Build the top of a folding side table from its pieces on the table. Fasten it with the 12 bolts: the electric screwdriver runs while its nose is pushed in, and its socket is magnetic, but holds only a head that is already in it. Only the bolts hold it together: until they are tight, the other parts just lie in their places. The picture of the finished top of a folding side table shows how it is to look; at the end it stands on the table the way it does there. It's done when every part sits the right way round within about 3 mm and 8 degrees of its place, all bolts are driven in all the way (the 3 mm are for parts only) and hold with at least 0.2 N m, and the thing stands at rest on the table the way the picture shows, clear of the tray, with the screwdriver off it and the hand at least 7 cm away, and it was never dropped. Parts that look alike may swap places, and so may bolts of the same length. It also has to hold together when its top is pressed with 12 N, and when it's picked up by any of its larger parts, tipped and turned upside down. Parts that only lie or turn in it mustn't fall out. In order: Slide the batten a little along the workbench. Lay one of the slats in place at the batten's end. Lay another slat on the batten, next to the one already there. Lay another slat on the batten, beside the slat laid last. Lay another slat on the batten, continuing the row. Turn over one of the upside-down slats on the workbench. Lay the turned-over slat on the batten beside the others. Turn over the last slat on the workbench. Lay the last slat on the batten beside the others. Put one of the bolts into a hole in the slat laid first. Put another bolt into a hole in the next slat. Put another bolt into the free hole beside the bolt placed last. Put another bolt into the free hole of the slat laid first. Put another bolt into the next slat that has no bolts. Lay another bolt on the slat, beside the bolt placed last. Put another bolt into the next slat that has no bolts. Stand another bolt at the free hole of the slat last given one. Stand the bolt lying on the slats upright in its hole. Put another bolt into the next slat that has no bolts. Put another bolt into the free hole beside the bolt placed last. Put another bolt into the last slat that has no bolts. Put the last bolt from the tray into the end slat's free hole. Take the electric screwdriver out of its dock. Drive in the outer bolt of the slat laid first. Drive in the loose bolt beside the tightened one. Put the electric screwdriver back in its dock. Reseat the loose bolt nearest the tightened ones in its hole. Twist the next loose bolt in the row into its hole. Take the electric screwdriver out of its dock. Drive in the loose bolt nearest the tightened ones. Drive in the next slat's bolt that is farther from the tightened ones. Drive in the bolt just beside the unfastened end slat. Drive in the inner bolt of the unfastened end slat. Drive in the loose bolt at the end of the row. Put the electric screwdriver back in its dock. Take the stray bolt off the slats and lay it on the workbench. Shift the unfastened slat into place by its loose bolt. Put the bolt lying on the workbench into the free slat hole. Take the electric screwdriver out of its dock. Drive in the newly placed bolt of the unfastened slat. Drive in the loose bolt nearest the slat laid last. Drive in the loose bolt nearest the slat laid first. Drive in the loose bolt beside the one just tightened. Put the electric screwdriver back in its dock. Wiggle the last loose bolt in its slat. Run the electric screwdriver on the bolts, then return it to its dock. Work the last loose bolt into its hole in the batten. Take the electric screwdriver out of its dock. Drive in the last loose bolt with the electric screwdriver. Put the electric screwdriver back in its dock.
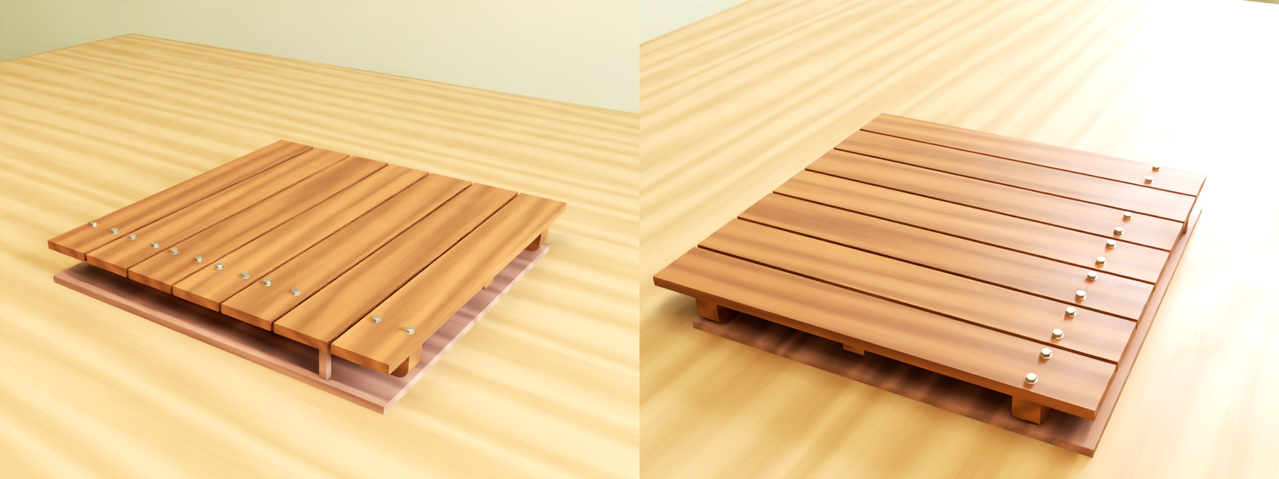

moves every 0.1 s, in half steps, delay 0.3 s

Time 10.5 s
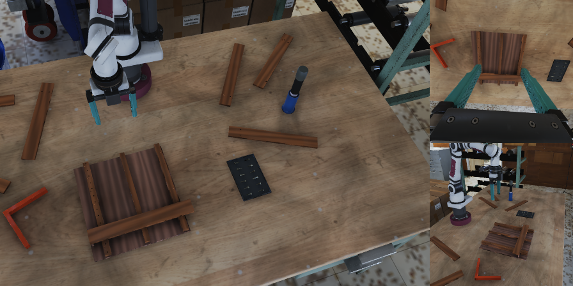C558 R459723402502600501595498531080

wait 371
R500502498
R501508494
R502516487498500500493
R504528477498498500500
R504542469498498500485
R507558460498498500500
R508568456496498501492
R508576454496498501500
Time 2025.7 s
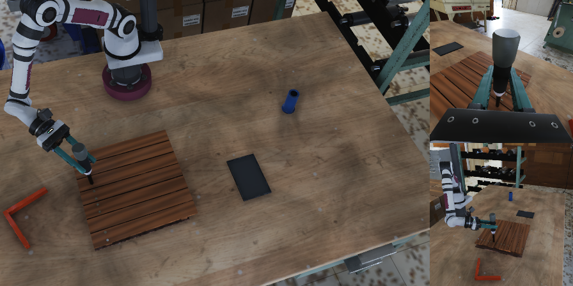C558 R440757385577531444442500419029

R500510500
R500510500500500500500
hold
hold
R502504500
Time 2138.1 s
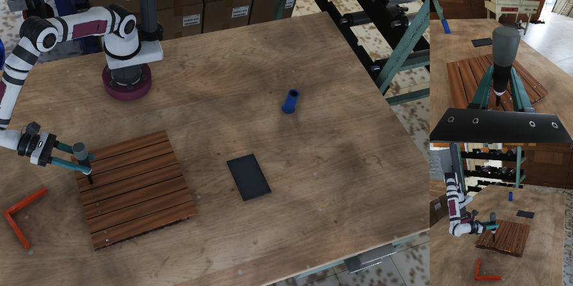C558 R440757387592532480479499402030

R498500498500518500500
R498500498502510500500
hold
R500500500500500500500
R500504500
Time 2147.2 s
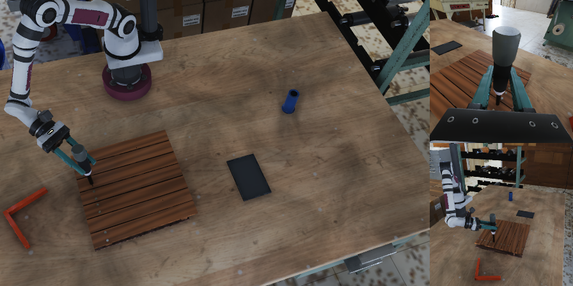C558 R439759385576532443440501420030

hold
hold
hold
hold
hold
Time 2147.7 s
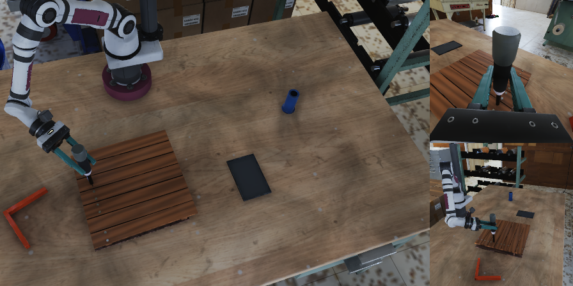C558 R439759385576532443440501420030

hold
hold
hold
hold
hold
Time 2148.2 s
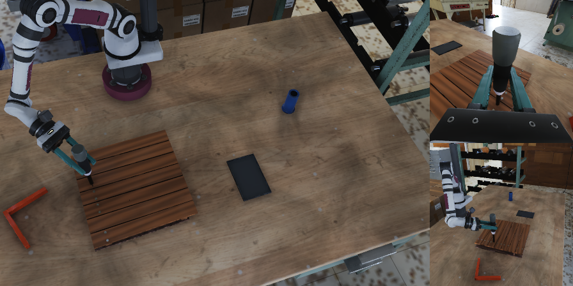C558 R439759385576532443440501420030

hold
hold
hold
hold
hold
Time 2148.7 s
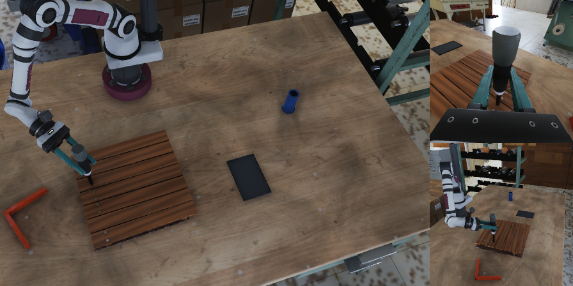C558 R439759385576532443440501420030

hold
hold
hold
hold
hold
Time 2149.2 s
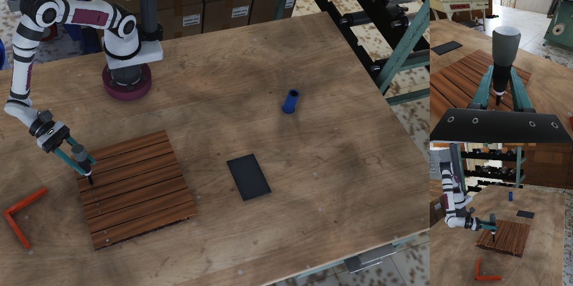C558 R439759385576532443440501420030

hold
hold
hold
hold
hold
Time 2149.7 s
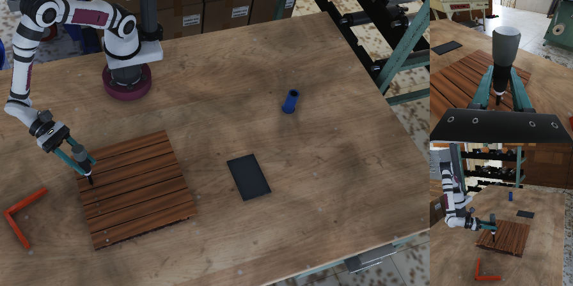C558 R439759385576532443440501420030

hold
hold
hold
hold
hold
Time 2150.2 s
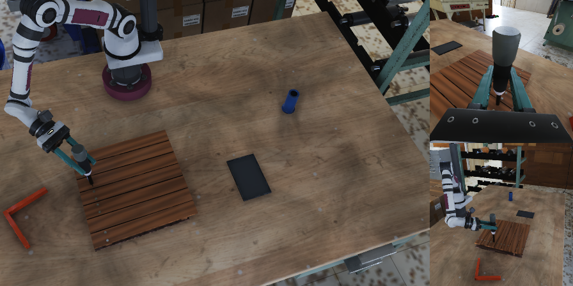C558 R439759385576532443440501420030

hold
hold
hold
hold
hold
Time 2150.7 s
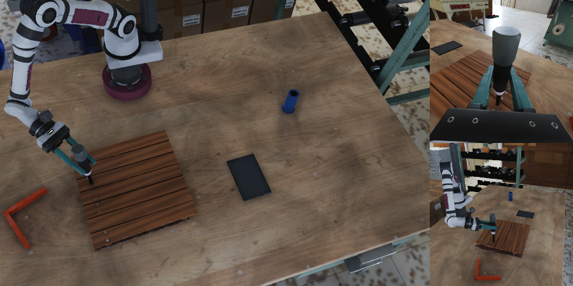C558 R439759385576532443440501420030

hold
hold
hold
hold
hold
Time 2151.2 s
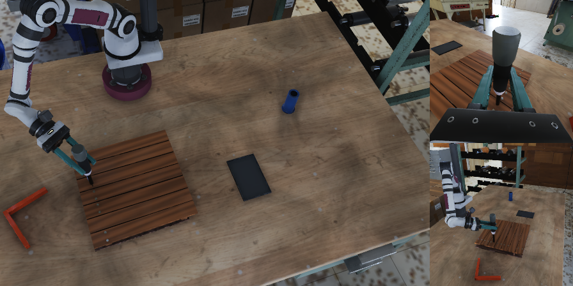C558 R439759385576532443440501420030

hold
hold
hold
hold
hold
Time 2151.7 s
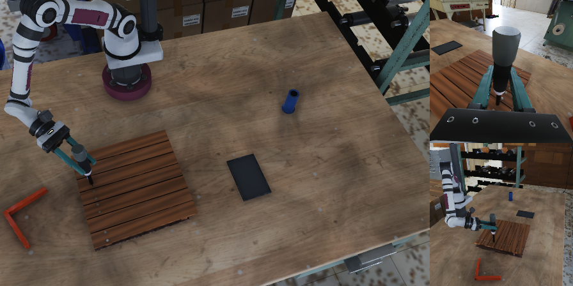C558 R439759385576532443440501420030

hold
hold
hold
hold
hold
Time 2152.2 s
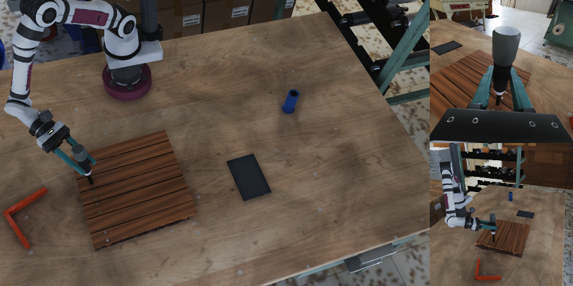C558 R439759385576532443440501420030

hold
hold
hold
hold
hold
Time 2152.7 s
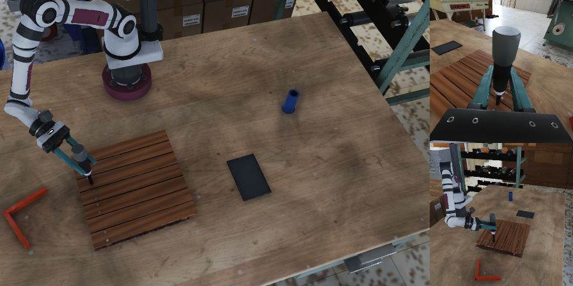C558 R439759385576532443440501420030

hold
hold
hold
hold
hold
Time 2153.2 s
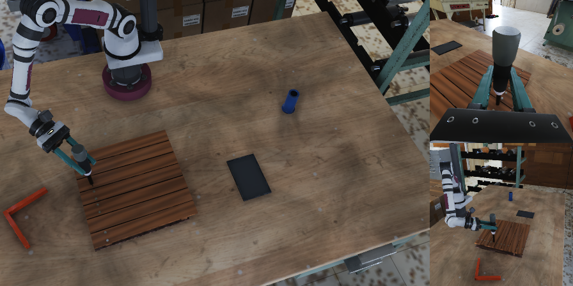C558 R439759385576532443440501420030

hold
hold
hold
hold
hold
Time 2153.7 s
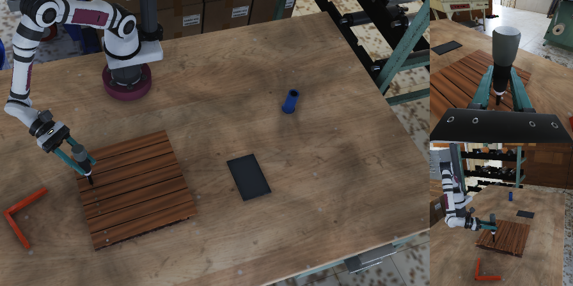C558 R439759385576532443440501420030

hold
hold
hold
hold
hold
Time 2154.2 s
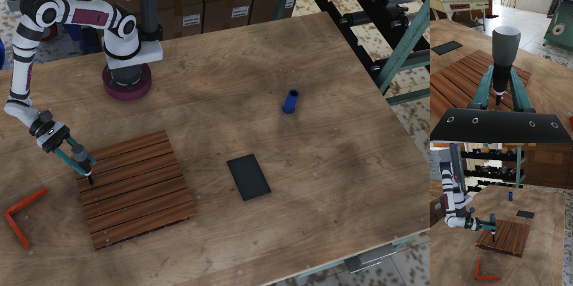C558 R439759385576532443440501420030

hold
hold
hold
hold
hold
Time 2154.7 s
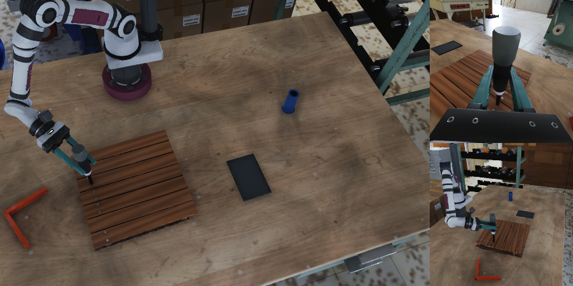C558 R439759385576532443440501420030

hold
hold
hold
hold
hold
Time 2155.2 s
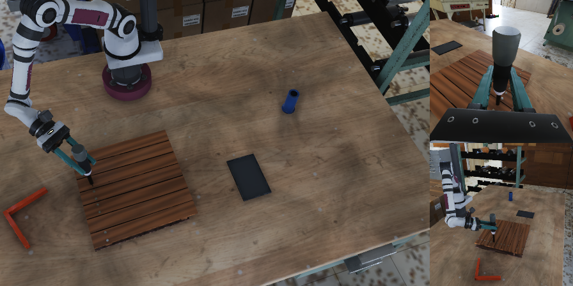C558 R439759385576532443440501420030

hold
hold
hold
hold
hold
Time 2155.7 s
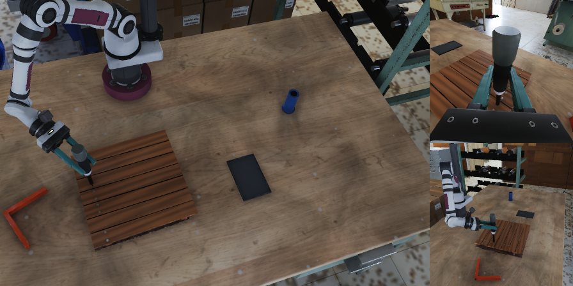C558 R439759385576532443440501420030

hold
hold
hold
hold
hold
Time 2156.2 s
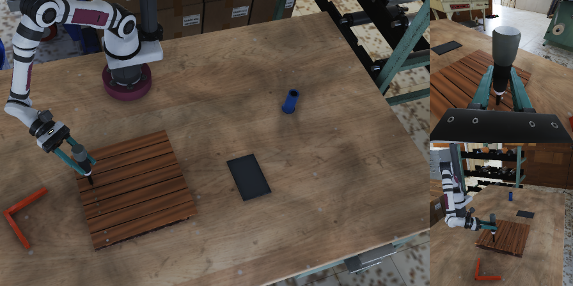C558 R439759385576532443440501420030

R502508500
R502506500
R502502500
R500500500
R500500500
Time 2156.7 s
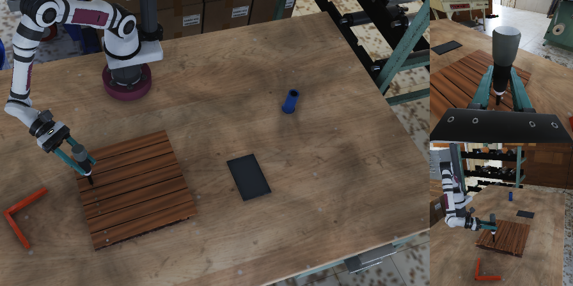C558 R439759385576532443440501420030

R500500500
hold
hold
hold
hold
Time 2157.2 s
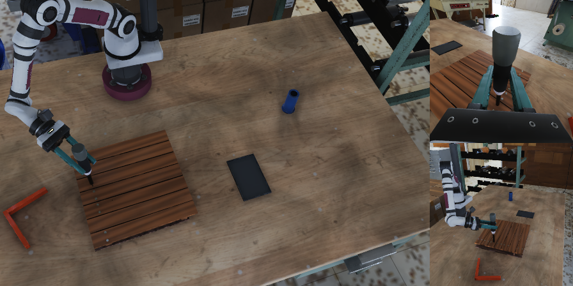C558 R439758385576532443440500420030

hold
hold
hold
hold
hold
hold
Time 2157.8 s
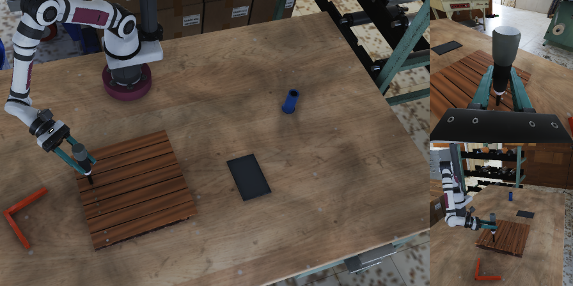C558 R439758385576532443440500420030

hold
hold
hold
hold
hold
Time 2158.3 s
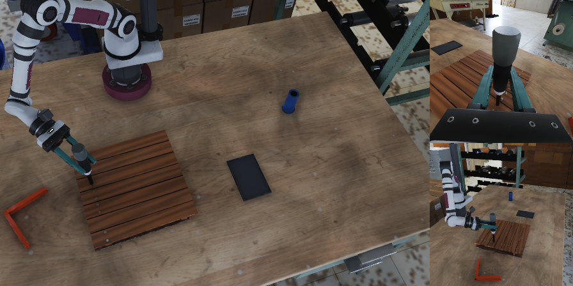C558 R439758385576532443440500420030

hold
hold
hold
hold
hold
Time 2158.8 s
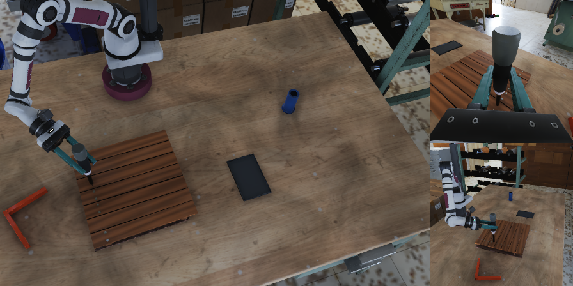C558 R439758385576532443440500420030

hold
hold
hold
hold
hold
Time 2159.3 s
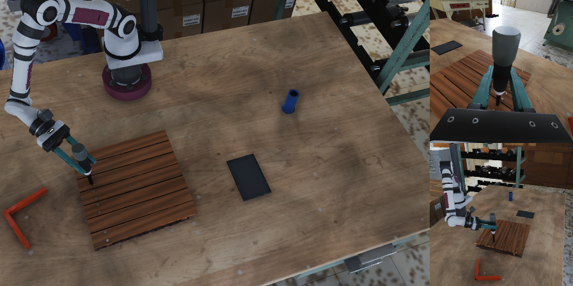C558 R439758385576532443440500420030

hold
hold
hold
hold
hold
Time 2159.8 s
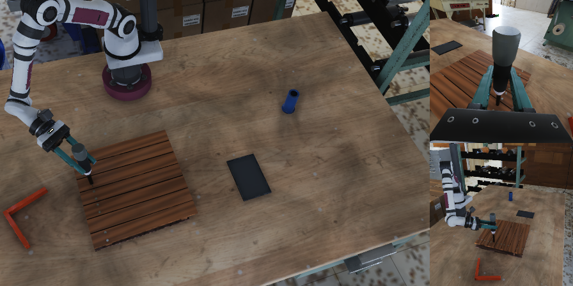C558 R439758385576532443440500420030

hold
hold
hold
hold
hold
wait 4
